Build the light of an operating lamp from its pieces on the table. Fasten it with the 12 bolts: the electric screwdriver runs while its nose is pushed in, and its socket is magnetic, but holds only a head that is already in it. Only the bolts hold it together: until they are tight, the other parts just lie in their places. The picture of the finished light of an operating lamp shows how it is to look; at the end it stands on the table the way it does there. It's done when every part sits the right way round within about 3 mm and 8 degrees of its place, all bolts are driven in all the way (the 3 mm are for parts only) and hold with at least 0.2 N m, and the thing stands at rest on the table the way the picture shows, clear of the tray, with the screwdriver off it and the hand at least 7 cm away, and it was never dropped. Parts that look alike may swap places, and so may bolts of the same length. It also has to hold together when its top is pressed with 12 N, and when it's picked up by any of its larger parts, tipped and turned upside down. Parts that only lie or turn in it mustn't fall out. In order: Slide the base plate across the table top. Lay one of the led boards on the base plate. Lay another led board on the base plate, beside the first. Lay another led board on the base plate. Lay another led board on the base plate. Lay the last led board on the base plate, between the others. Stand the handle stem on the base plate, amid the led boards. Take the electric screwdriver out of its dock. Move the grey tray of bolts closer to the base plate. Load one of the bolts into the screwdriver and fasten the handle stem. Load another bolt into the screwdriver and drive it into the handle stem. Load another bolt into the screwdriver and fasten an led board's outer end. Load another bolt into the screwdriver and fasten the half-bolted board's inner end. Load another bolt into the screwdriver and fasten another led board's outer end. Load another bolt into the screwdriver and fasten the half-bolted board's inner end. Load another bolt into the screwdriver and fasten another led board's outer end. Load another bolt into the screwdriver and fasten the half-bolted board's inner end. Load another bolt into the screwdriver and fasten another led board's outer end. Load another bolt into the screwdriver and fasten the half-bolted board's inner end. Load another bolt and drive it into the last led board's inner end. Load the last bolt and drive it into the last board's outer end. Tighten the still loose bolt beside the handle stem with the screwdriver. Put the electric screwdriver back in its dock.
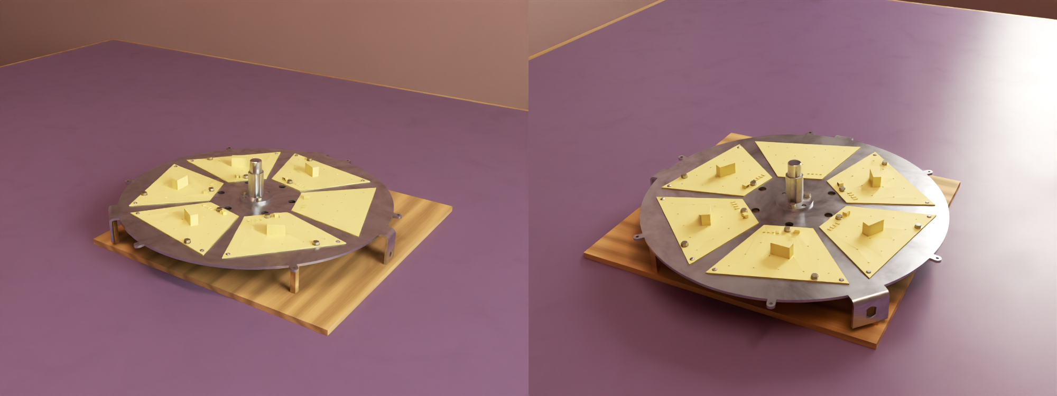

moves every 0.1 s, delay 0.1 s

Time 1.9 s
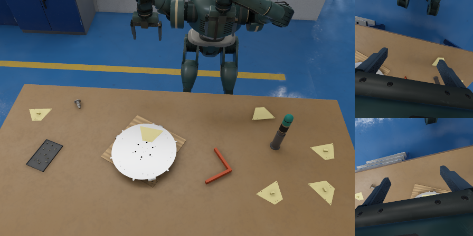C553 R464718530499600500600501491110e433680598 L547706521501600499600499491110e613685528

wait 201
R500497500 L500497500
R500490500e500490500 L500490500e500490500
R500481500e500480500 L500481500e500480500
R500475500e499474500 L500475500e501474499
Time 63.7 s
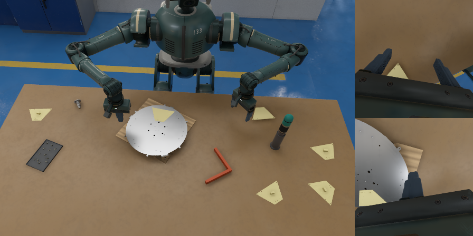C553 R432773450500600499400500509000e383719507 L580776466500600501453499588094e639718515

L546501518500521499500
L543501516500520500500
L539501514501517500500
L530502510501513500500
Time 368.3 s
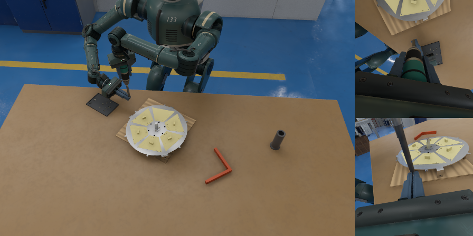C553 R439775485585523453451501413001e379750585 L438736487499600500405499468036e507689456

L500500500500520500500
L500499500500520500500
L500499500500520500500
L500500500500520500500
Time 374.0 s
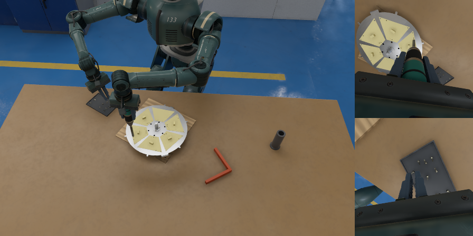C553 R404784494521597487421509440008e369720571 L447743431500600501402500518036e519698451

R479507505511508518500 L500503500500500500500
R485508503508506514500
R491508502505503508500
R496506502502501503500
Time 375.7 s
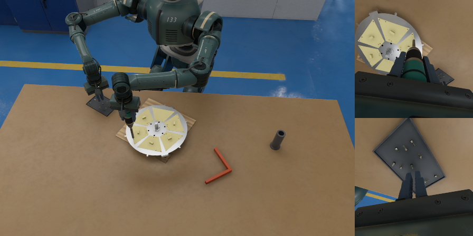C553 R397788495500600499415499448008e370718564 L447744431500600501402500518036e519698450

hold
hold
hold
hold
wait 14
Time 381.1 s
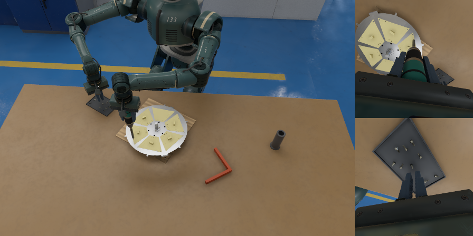C553 R397788495500600499415499448008e370718564 L447744431500600501402500518036e519698450

hold
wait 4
R500502499500498500500 L500500500
R501504498500497500500 L500501501
R502505498500496500500 L500502501
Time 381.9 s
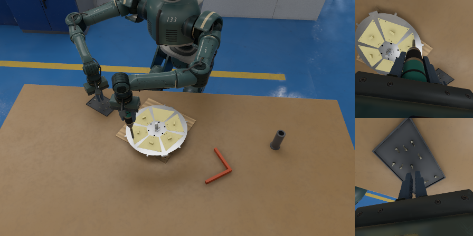C553 R397789495500600499416500446008e371719564 L447745431500600501402500518036e519698450

R501505498500496500500 L499501500
R500505499500497500500 L500501500
R500505500 L500502501
R501505500 L501502501
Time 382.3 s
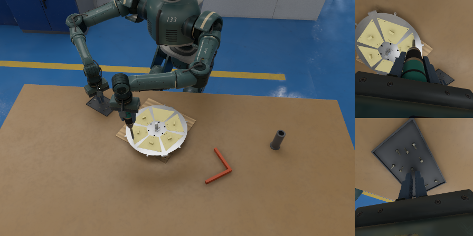C553 R397791494500600499418500442008e371720563 L447746431500600501402500518036e519699450

R500500500 L500499500
hold
hold
hold
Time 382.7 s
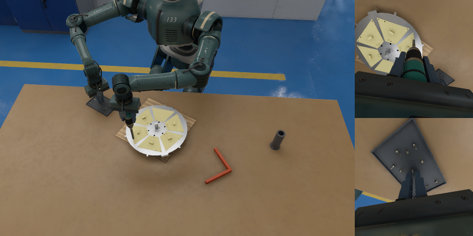C553 R397791494500600499418500442008e371720563 L447746431500600501402500518036e519699450

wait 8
L501499500
hold
L502499499
L502499499
hold
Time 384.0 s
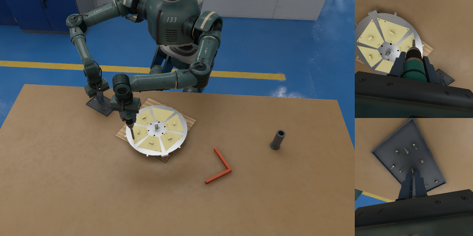C553 R397791494500600499418500442008e371720563 L447746431500600501402500518036e519699450

L500499500
L499500500
L499501500
L500502500
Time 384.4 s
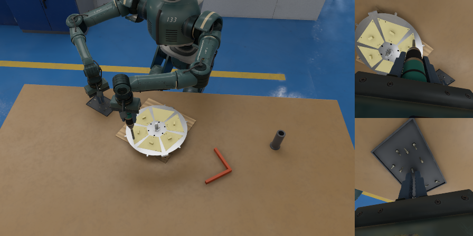C553 R397791494500600499418499442008e371720563 L447746431500600501402500518036e519699450

L500503500
L500498500
L500495500
hold
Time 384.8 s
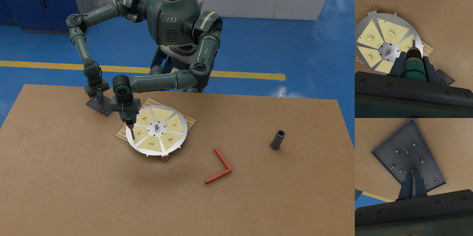C553 R397791494500600499418500442008e371720563 L447746431500600501402500518036e519699450

hold
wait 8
L500500501
L500501501
L500502500
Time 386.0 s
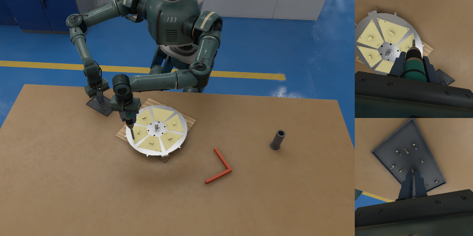C553 R397791494500600499418500442008e371720563 L447747431500600501402500518036e519699450

L500501500
hold
hold
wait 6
R500498500 L500500500
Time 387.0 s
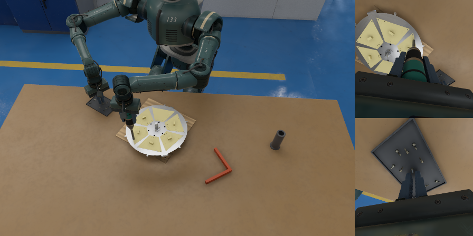C553 R397791494500600499418500442008e371720563 L447747431500600501402500518036e519700450

R500495501 L500501500
R500492501 L500503500
R500491500 L499504501
R500493499 L499505501
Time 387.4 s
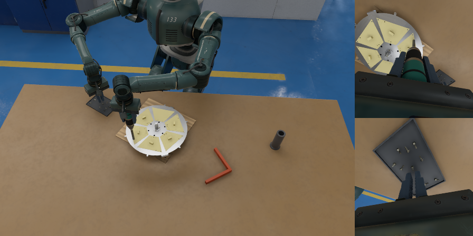C553 R397788494500600499418499442008e371719563 L447748431500600500402500518036e519700450

L500505501
L500505500
L500505500
L500505500
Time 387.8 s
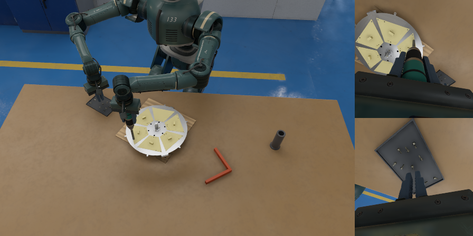C553 R397788494500600499418499442008e371718563 L447748431500600500402500518036e519700450

L500506501
hold
L500506500
L500506500
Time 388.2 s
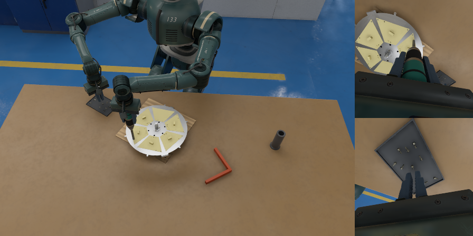C553 R397788494500600499418499442008e371718563 L447749431500600500402500518036e519700450

hold
hold
hold
hold
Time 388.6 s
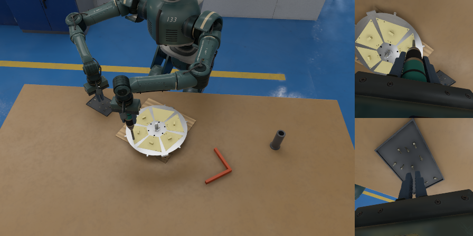C553 R397788494500600499418499442008e371718563 L447749431500600500402500518036e519700450

hold
hold
hold
hold
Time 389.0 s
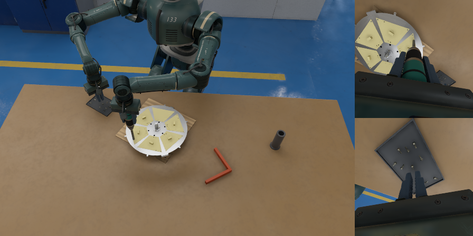C553 R397788494500600499418499442008e371718563 L447749431500600500402500518036e519700450

hold
hold
hold
hold
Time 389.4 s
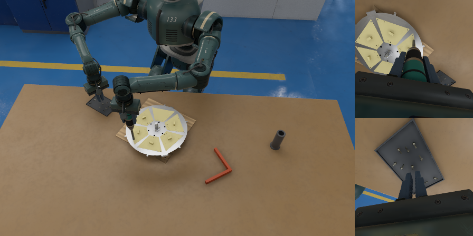C553 R397788494500600499418499442008e371718563 L447749431500600500402500518036e519700450

hold
hold
hold
hold
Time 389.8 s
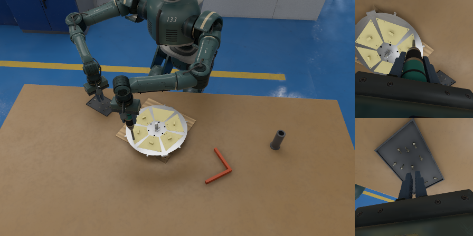C553 R397788494500600499418499442008e371718563 L447749431500600500402500518036e519700450

hold
hold
hold
hold
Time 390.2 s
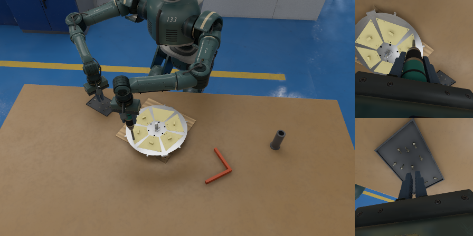C553 R397788494500600499418499442008e371718563 L447749431500600500402500518036e519700450

L500506501
L500504501
hold
L500504500
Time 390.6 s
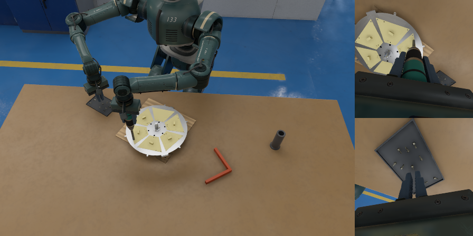C553 R397788494500600499418499442008e371718563 L447749432500600500402500518036e519700450

hold
hold
hold
L500500501
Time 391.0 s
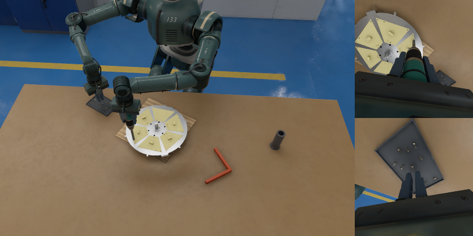C553 R397788494500600499418499442008e371718563 L447749431500600500402500518036e519700450

L500482501
L501464501
L501467501
L501486501
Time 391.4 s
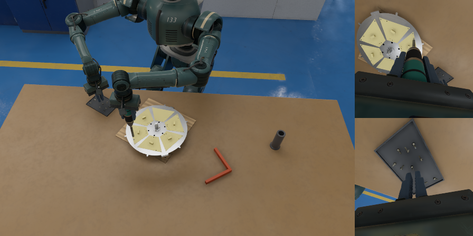C553 R397787494500600499418499442008e371718563 L447739432499600501402499518036e519696451

L500499500
hold
hold
hold
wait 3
